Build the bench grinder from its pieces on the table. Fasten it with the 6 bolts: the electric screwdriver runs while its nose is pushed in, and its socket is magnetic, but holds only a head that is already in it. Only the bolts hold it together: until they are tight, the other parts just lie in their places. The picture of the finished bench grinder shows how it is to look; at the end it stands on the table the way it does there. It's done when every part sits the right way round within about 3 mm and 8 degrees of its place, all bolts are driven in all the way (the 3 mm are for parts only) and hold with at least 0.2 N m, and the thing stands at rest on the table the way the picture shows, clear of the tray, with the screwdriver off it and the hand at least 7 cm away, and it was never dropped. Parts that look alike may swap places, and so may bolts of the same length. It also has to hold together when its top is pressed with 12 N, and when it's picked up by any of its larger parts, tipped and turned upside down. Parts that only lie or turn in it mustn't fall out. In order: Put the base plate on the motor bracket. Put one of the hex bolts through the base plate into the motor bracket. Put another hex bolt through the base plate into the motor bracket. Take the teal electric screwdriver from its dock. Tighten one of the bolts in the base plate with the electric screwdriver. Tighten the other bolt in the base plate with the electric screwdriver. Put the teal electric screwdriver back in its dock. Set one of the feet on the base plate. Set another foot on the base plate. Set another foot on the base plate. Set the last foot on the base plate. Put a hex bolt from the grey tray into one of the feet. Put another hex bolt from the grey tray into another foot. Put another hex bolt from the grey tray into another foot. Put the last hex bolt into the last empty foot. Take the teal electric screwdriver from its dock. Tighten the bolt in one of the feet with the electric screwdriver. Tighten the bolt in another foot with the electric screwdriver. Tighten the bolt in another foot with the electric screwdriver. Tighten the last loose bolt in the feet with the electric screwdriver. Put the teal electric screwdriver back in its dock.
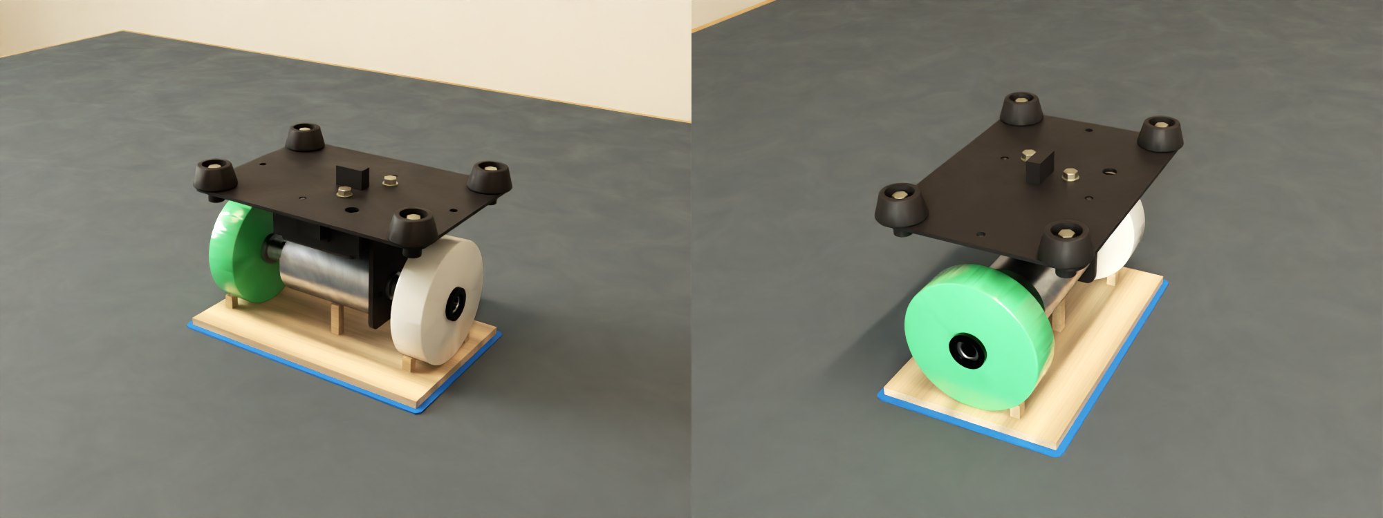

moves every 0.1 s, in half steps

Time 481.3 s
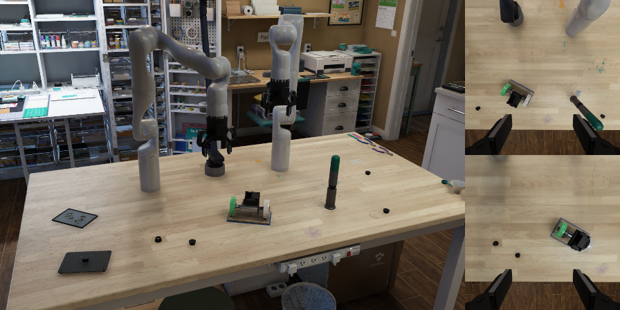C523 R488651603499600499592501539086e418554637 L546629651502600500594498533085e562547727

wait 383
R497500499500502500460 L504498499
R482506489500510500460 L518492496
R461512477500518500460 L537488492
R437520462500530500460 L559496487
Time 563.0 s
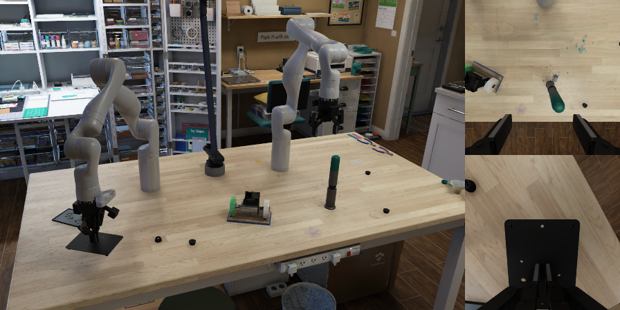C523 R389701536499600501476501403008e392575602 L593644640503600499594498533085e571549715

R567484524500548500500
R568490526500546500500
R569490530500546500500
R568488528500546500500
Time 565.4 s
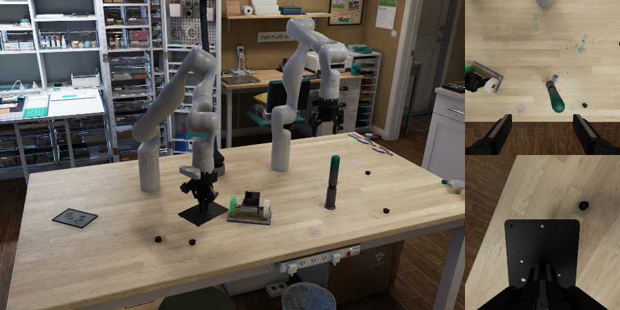C523 R475690573500600499427501568008e469574641 L593644640503600499594498533085e571549715

R579490529500550500500e579552554
R577490530502550499500e576558551
R574490528502550499500e571560549
R573492529500550500500e565564544
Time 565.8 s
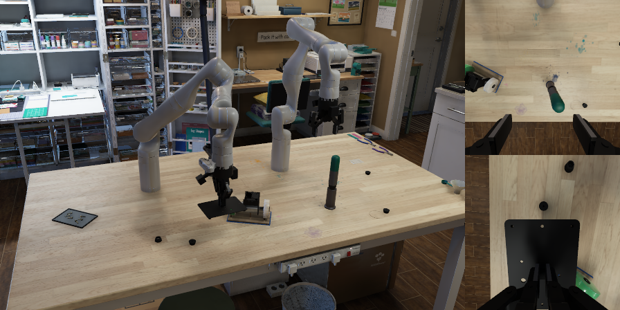C523 R492688580500600499457501590008e485586652 L593644640503600499594498533085e571549715

R568494528500546500500e557562540
R561494526500540500500e547558533
R556494524502538499500
R554500522502538499500e523534518
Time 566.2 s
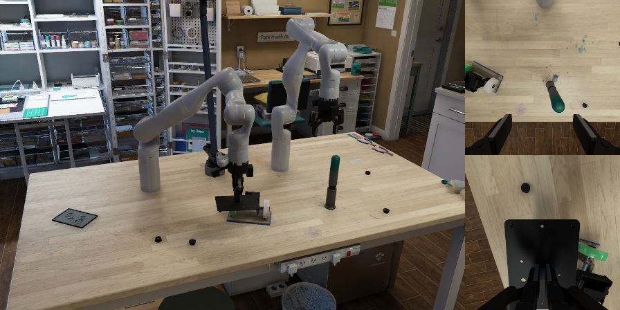C523 R505687586500600499486501599008e495597660 L593644640503600499594498533085e571549715

R552506519500540500500
R547512514500534500500
R535512512500526500500
R521508506499516498500
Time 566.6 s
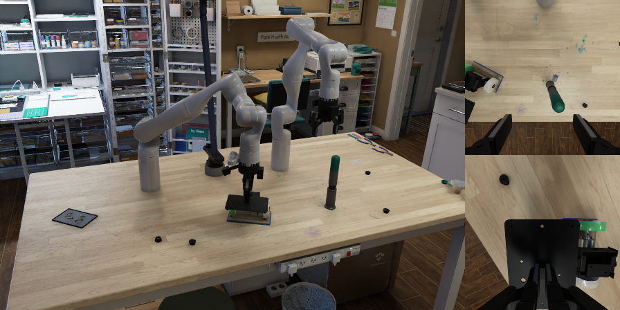C523 R515689589499600499509501600008e499603663 L593644640503600499594498533085e571549715

hold
hold
hold
hold
hold
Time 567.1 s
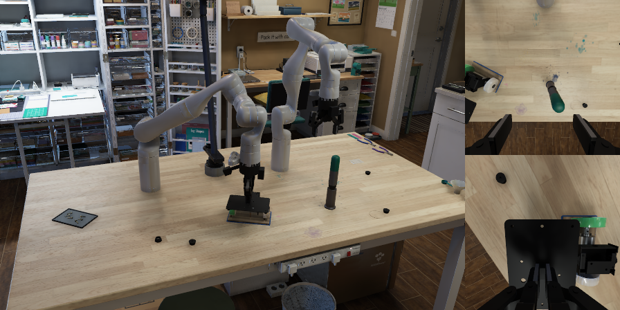C523 R515689589500600499510501599008e499604663 L593644640503600499594498533085e571549715

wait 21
R499498504
R504500524
R507500548
R513500573500500500500e500496570
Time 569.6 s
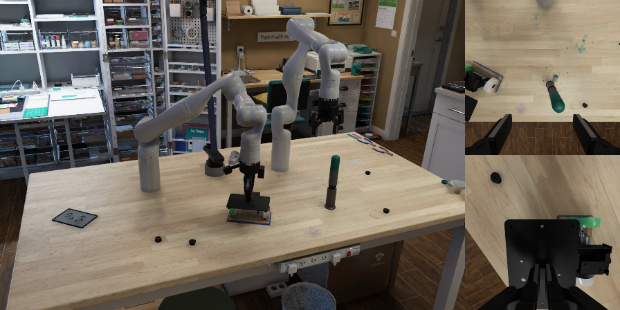C523 R516690594500600499510501599008e499603668 L593644640503600499594498533085e571549715

R515500590500502500500
R516502596
R513504586
R508514556
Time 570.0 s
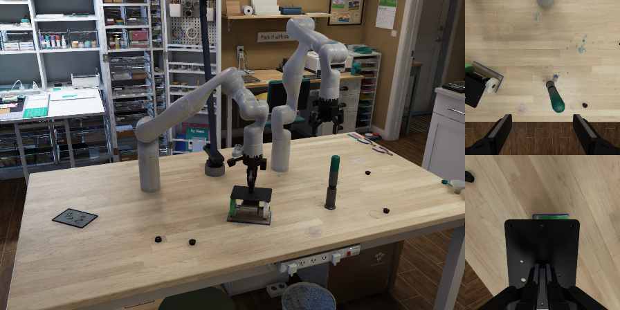C523 R519690612500600499511501599008e497601685 L593644640503600499594498533085e571549715

R504522530
R501516510
R501504504 L500500500
hold
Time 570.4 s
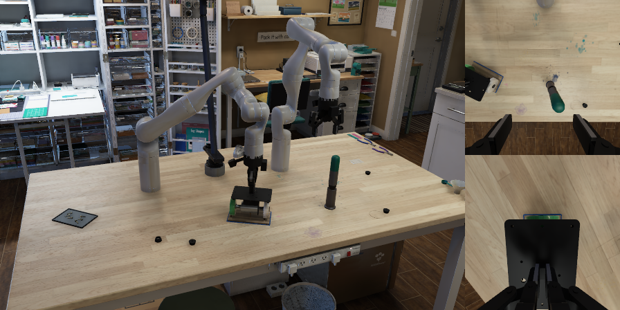C523 R519694617500600499511501599008e497602688 L593644640503600499594498533085e571549715

hold
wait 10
R500502500
R498506501
R498506501
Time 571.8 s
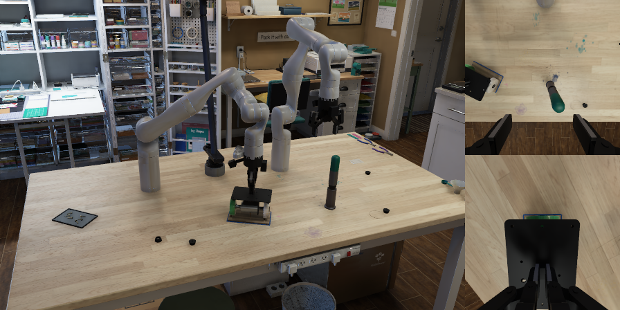C523 R519695617500600499511501599008e497602688 L593644640503600499594498533085e571549715

R500504500
R500504500
R500504500
hold
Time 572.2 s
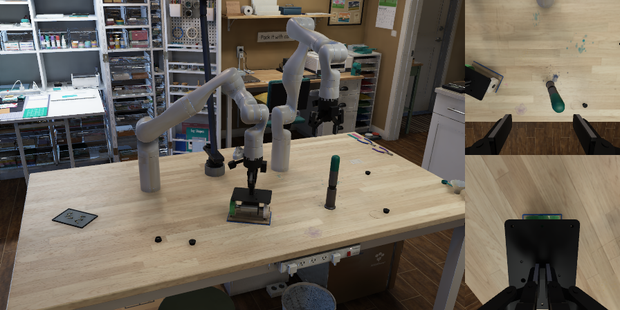C523 R519695617500600499511501599008e498603688 L593644640503600499594498533085e571549715

hold
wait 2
Re481464487
hold
R500500500
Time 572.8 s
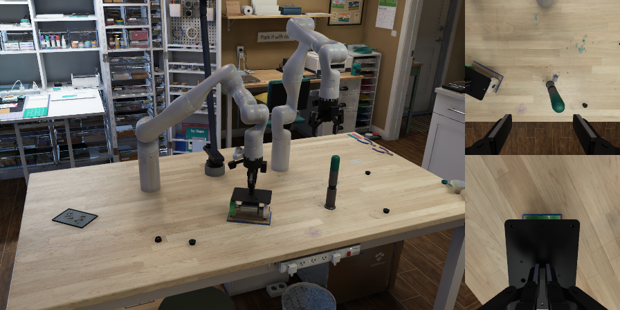C523 R519696617500600499511501599008e495598686 L593644640503600499594498533085e571549715

hold
R500502500500500500517
hold
hold
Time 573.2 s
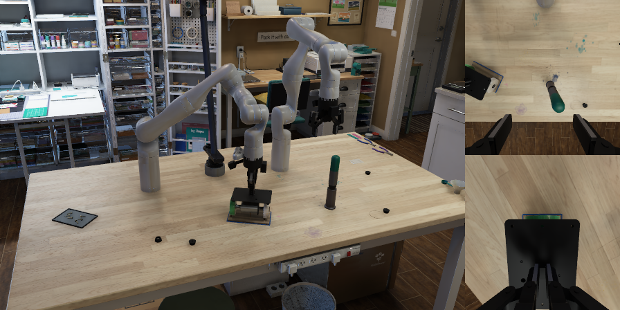C523 R519696617500600499511501599020e495598686 L593644640503600499594498533085e571549715

hold
hold
hold
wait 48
R500492500
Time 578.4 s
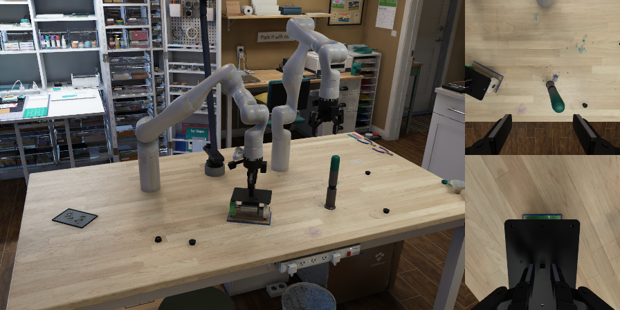C523 R519696617500600499511501599025e495598686 L593644640503600499594498533085e571549715

R498472501
R494450500
R483430499
R461430498500498500484
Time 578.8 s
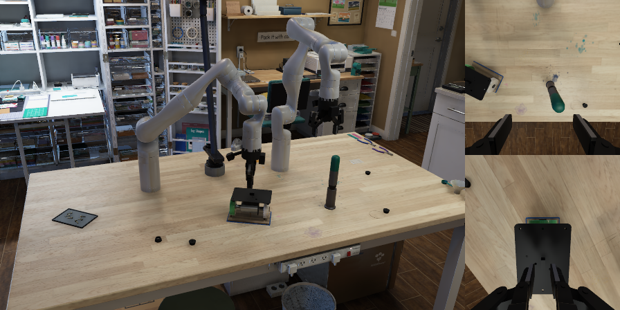C523 R517685616500600499511501599025e492593687 L593644640503600499594498533085e571549715

R430452498500496500500
R405486499e468462512
R394506499501498502500
R394512497501496502500
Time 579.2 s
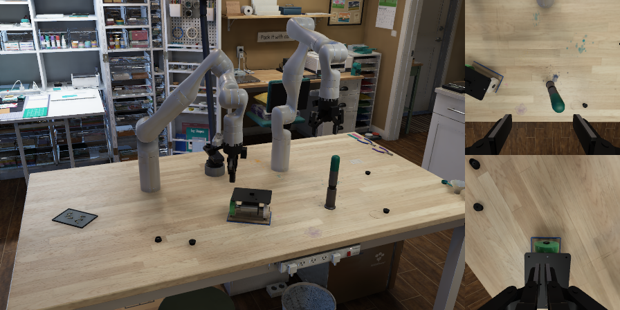C523 R497682616500600500508500600007e484584688 L593644640503600499594498533085e571549715

R394516497
R394518497498498501500e473472494
R394516497498498501500
R391514496499496503500
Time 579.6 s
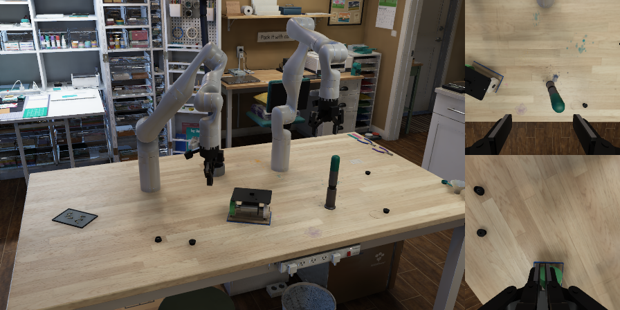C523 R475685615501600499506501600007e478577686 L593644640503600499594498533085e571549715

R390514492
R391514494501498502500
R393514493501498502500
R395512494498498501500e467472458
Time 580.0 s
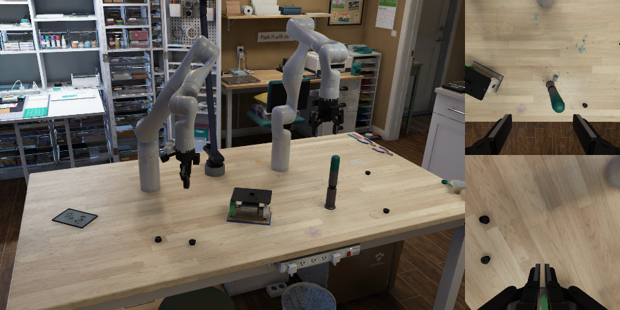C523 R455688614501600500504500600007e470569678 L593644640503600499594498533085e571549715

R393512495499496503500
R391512496
R391512496499498503500
R391514496498498501500
